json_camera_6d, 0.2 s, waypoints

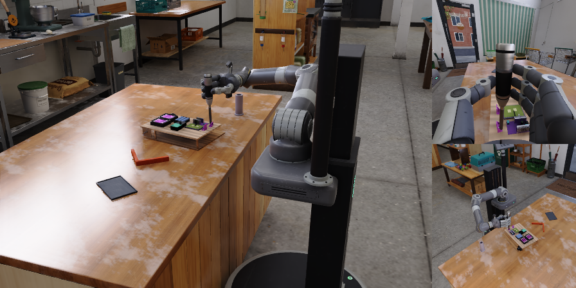R -27 -235 1909, -63 31 -72, -78 -21 59, 27, tips 0 -27 175, 30 24 178, 0 24 178, -30 24 177. Base. Camera 751, -2 -92 -39
{"arm": {"position": [-0.027, -0.235, 1.909], "rotation": [-0.032, -0.928, -0.372, -0.780, -0.210, 0.590], "gripper": 0.027, "thumb": [0.000, -0.027, 0.175], "index": [0.030, 0.024, 0.178], "middle": [0.000, 0.024, 0.178], "ring": [-0.030, 0.024, 0.177]}, "base": [0.000, 0.000, 0.000]}

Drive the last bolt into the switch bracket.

{"arm": {"position": [-0.026, -0.235, 1.908], "rotation": [-0.033, -0.928, -0.372, -0.780, -0.208, 0.590], "gripper": 0.013, "thumb": [0.000, 0.001, 0.164], "index": [0.030, 0.007, 0.173], "middle": [0.000, 0.011, 0.174], "ring": [-0.030, 0.007, 0.172]}, "base": [0.000, 0.000, 0.000]}
